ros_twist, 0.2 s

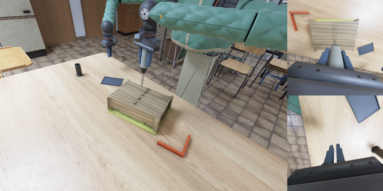R 610 -307 124, -1 3 -100, 88 47 0, 9. L 649 214 312, 1 -1 -100, 26 -97 1, 37. Base. Camera 1028 725 621, -48 -61 -63, -83 55 9

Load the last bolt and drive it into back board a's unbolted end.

right_twist: {linear: {x: -0.014, y: -0.021, z: -0.004}, angular: {x: -0.11, y: -0.05, z: 0.01}}
right_gripper: {position: 0.010}
left_twist: {linear: {x: -0.011, y: 0.195, z: -0.030}, angular: {x: 0.03, y: -0.02, z: 0.35}}
left_gripper: {position: 0.027}
cmd_vel: {linear: {x: 0.000, y: 0.000}, angular: {z: 0.00}}
